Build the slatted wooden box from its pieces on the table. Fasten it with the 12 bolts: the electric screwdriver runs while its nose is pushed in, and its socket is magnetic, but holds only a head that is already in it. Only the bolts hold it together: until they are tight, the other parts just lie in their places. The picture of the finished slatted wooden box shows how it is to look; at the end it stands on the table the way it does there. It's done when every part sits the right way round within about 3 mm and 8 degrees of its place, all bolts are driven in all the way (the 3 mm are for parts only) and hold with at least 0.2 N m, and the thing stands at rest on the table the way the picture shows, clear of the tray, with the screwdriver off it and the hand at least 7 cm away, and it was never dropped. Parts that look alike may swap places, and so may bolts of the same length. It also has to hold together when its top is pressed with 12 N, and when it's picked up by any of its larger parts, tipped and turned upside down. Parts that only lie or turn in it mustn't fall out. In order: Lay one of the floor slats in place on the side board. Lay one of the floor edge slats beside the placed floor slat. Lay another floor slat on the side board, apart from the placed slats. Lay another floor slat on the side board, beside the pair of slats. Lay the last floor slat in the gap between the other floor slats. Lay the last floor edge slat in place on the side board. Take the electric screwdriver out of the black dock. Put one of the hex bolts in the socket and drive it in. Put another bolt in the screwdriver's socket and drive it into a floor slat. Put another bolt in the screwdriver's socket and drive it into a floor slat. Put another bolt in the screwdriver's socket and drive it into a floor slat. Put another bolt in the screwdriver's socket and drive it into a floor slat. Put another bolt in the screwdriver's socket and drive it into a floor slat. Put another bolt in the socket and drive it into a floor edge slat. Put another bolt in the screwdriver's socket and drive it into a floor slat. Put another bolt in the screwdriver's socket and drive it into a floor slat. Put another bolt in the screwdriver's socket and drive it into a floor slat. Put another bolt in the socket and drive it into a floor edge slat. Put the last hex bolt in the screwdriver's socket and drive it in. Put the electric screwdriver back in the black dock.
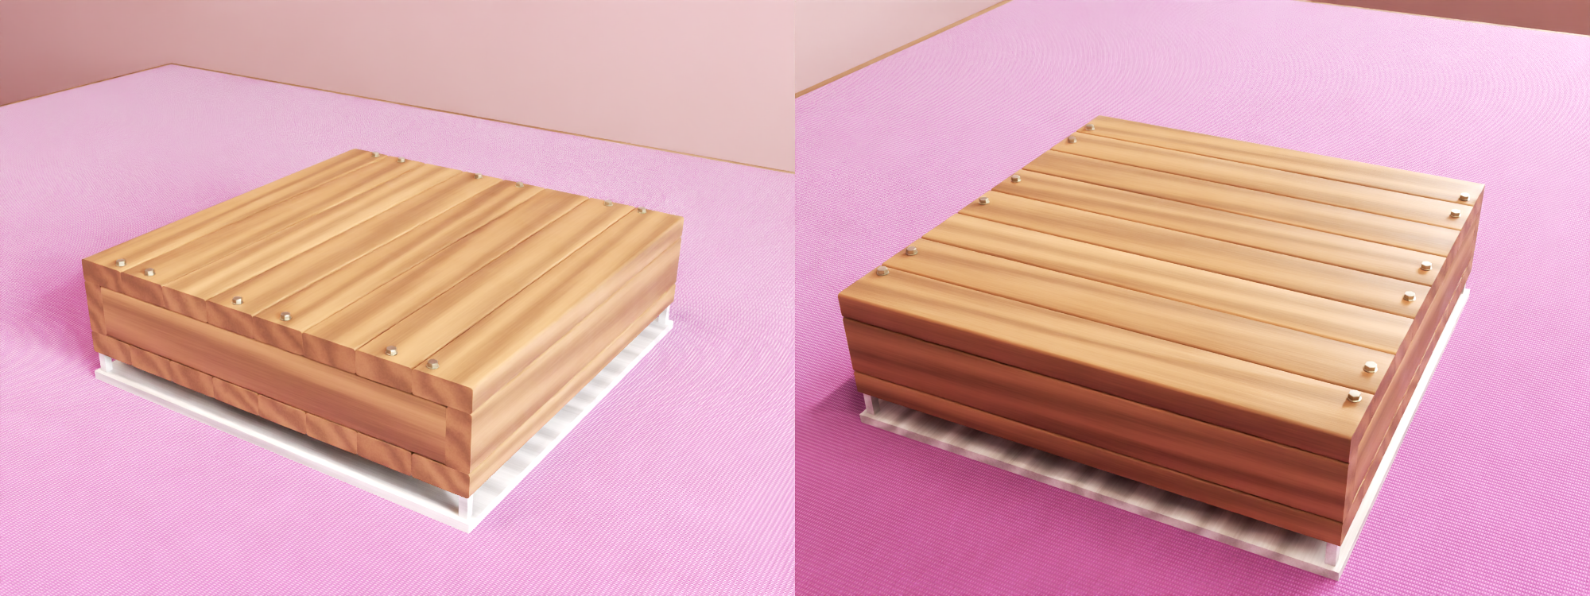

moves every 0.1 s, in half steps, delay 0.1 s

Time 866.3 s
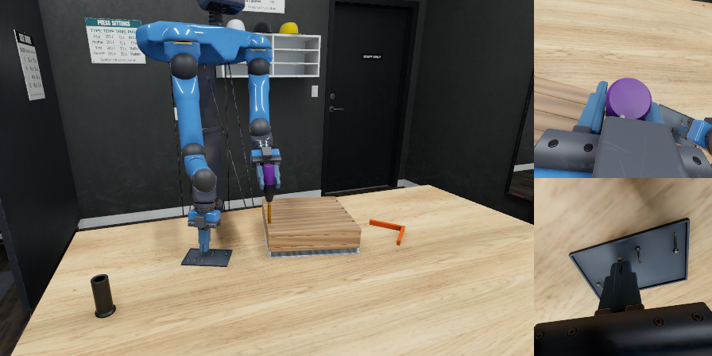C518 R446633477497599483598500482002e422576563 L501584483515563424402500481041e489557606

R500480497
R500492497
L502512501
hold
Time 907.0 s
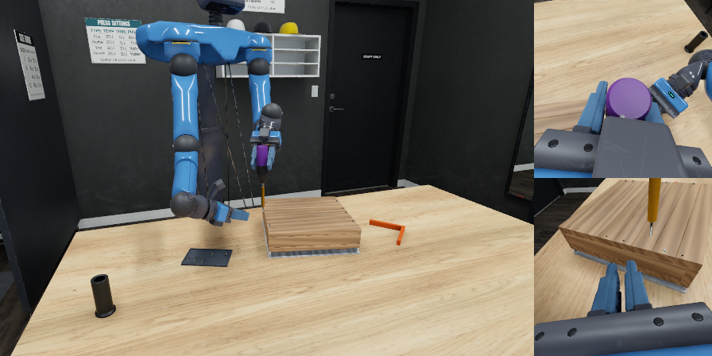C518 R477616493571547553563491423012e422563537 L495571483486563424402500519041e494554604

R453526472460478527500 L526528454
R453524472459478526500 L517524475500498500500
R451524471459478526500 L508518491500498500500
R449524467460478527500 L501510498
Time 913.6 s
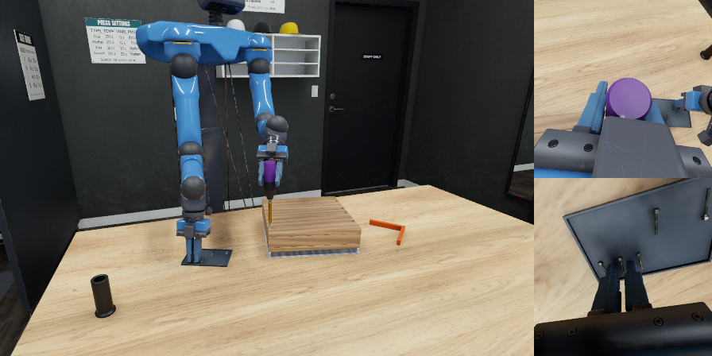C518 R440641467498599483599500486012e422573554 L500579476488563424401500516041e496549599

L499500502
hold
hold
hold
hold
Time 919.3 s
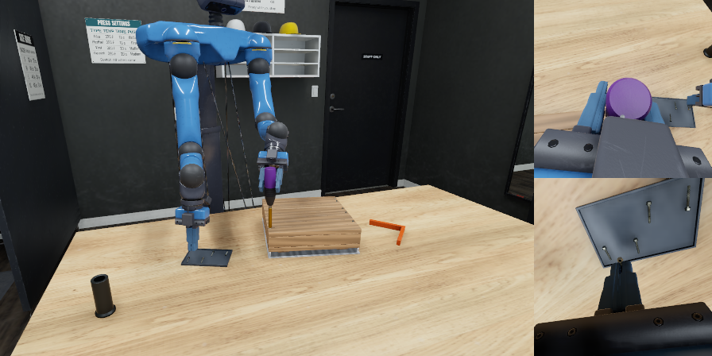C518 R440631467498599483599500486002e421573554 L500584476487563423401500516041e496549600

hold
hold
hold
hold
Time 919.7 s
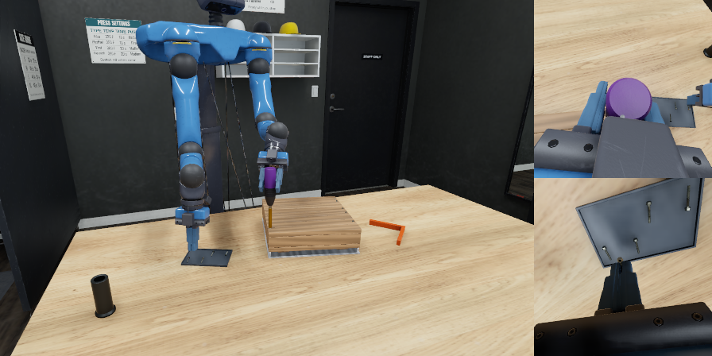C518 R440631467498599483599500486002e421573554 L500584476487563423401500516041e496549600

hold
hold
hold
hold
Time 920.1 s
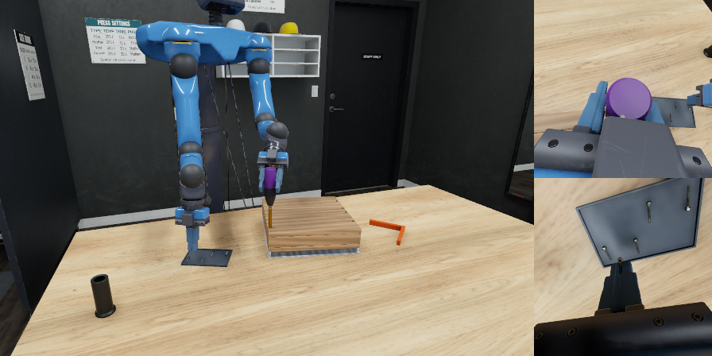C518 R440631467498599483599500486002e421573554 L500584476487563423401500516041e496549600

hold
hold
hold
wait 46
R503500503501502498500
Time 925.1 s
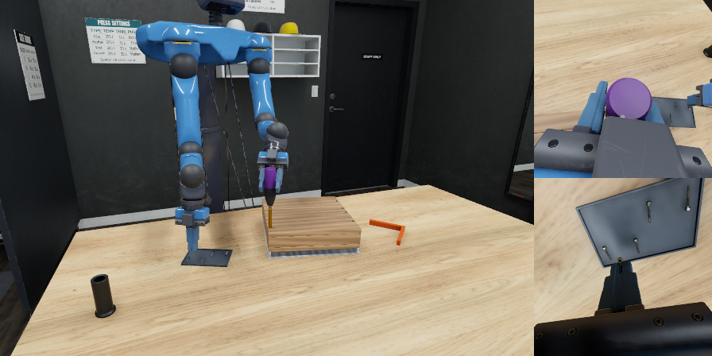C518 R440631467498599483599500486002e421573554 L500584476487563423401500516041e496549600

R509498508508504496500 L500508500
R517498517516506493500
R526498528524510486500 L502510501
R536496542532514482500
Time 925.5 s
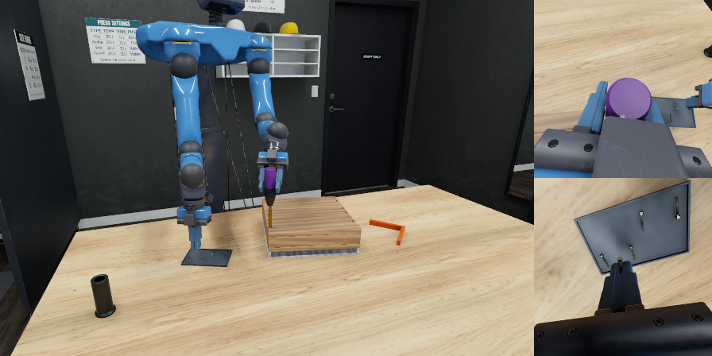C518 R443630471503600494598496481002e422572552 L500584476487563423401500516041e496549600

R544492548539516480500 L499510502
R548490549544518477500
R548490552546520475500
R550490550544518477500 L502510501
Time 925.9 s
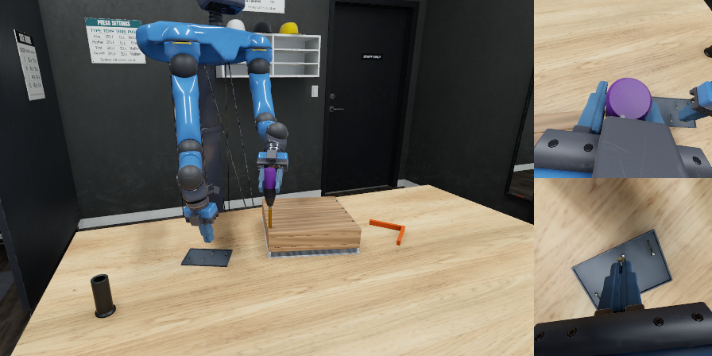C518 R453628482521595523593488465002e423569546 L500585476488563423401500516041e496549600

R549488547544518477500
R549486547544518477500
R551486549543520475500
R551486549543520475500 L500510500
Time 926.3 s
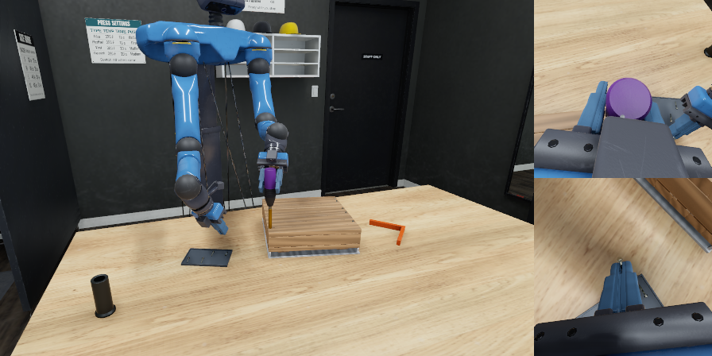C518 R466625494544575550583487446002e423566542 L500585476487563423401500516041e496549600

R551484546544518477500
R552482544544518477500 L500510500
R550484543543520475500 L502512501
R544484541540518479500
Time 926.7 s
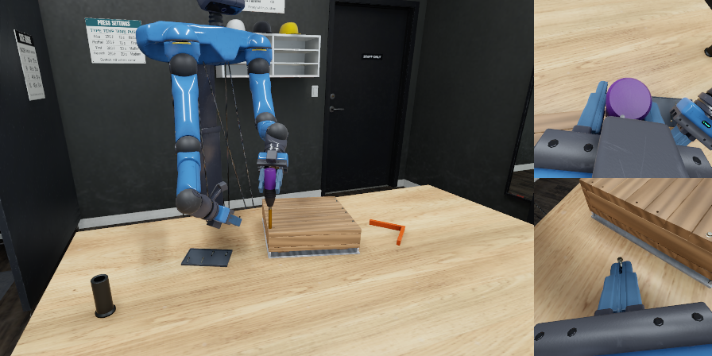C518 R476622503561550562574492433002e424565540 L500585476488563423401500516041e496549600

R536486534536516480500
R528490525528514484500
R519494518519508489500
R510496510511504493500
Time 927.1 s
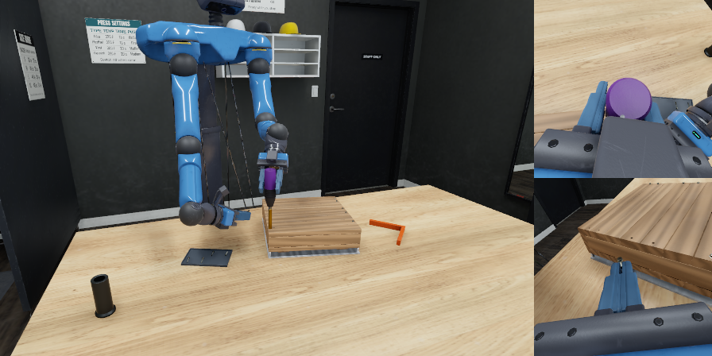C518 R482619509572527564567500425002e424565540 L500585476487563423401500516041e496549600

hold
hold
R501500498
hold
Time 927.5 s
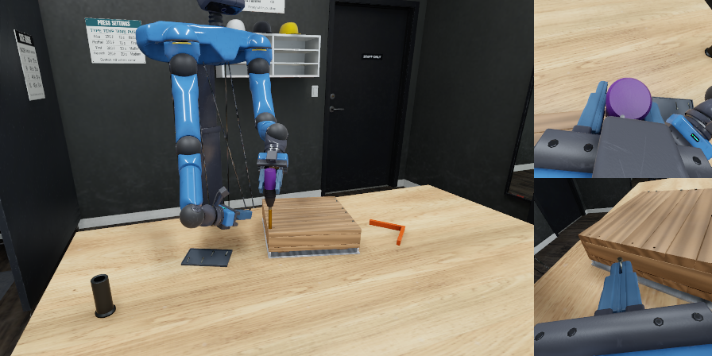C518 R483619509573526564566500425002e424565540 L500585476488563423401500516041e496549600

hold
hold
hold
hold
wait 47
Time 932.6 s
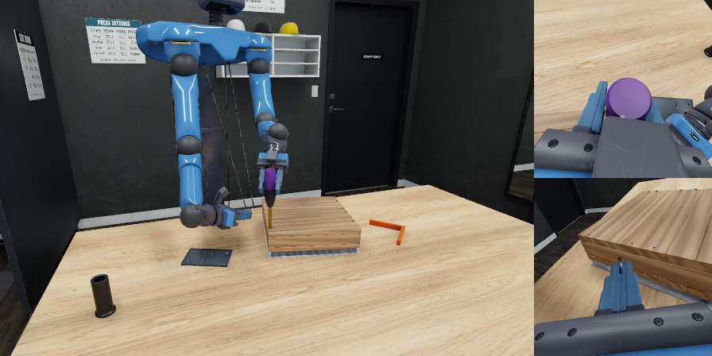C518 R483619509572526564566500425002e424565540 L500585476487563423401500516041e496549600

hold
hold
hold
hold
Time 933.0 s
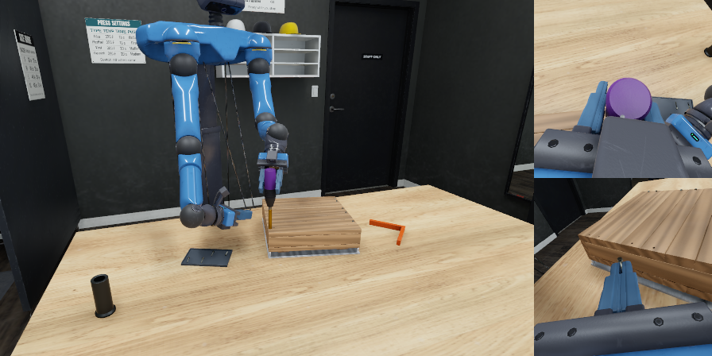C518 R483619509572526564566500425002e424565540 L500585476487563423401500516041e496549600

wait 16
L500506503
L500500503
L500492503
L498484506
L491472518501504498500
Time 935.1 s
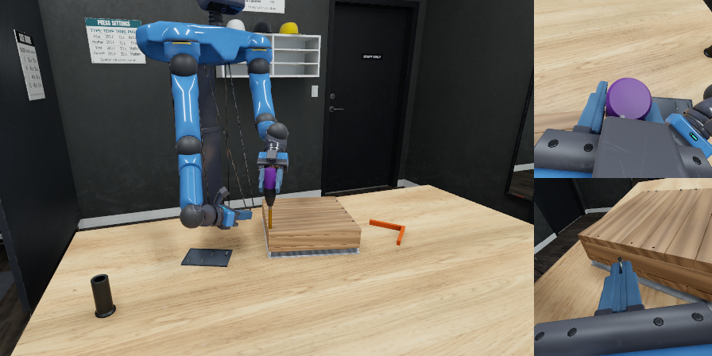C518 R483619509572526564566500425002e424565540 L500584476488563423401500516041e496550600

R499498504 L478466534503508500500
L467468551500514500500
L457472563497518500500
L447478573499522502500
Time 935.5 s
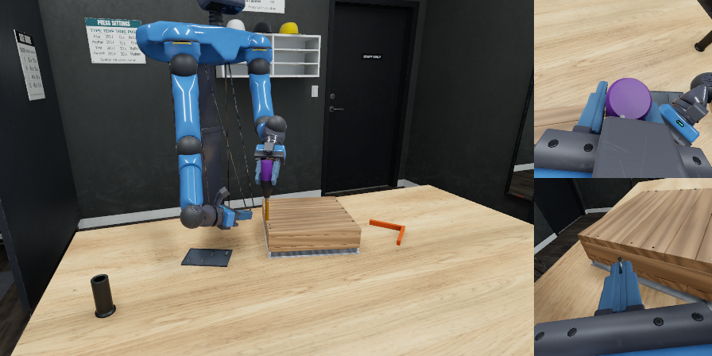C518 R483619509572526564566500425002e424565540 L493577486481563425403500525041e495557608

L443482577500524500500
L448486571500522500500
L457494560500518500500
L470502540500512500500
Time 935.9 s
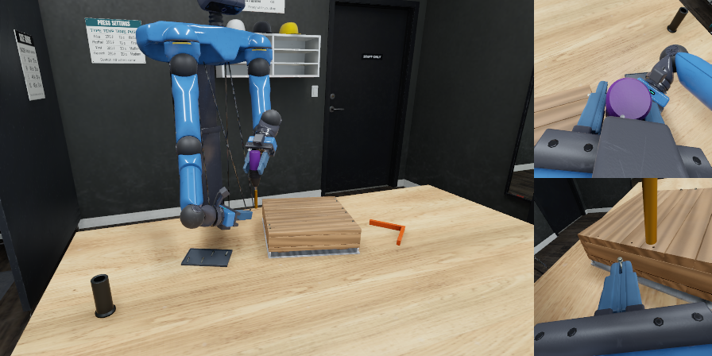C518 R483619509572526564566500425002e424565540 L483575502470564429408501540041e492565618

L483506525500508500500
L491508511
L497508503
hold
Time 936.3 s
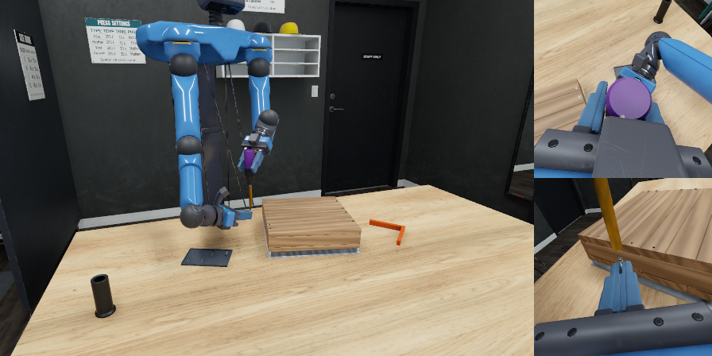C518 R483619509572526564566500425002e424565540 L480577505467564430410500543041e492567620

R500498500
hold
hold
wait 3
R499498502
